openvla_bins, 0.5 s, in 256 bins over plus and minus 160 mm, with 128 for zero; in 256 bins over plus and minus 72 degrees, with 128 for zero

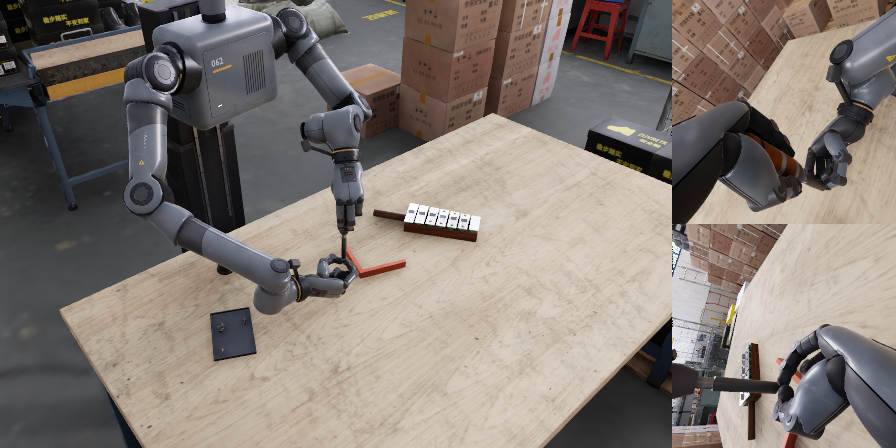R 20 90 1398, 38 -61 69, 83 55 3, 0, tips 17 39 107, 24 52 109, 6 44 66, -13 41 59. L 17 -7 1319, 1 80 60, -14 -60 79, 21, tips 17 -25 123, 25 -63 124, 6 -63 125, -14 -43 56. Base. Camera 991, -1 -81 -59

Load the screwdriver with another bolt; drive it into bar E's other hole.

128 128 128 128 128 128 0 128 128 128 128 128 128 128 128 128 128 128 128 128 129 127 128 128 128 18 128 128 128 128 128 128 128 128 128 128 128 128 128 128 128
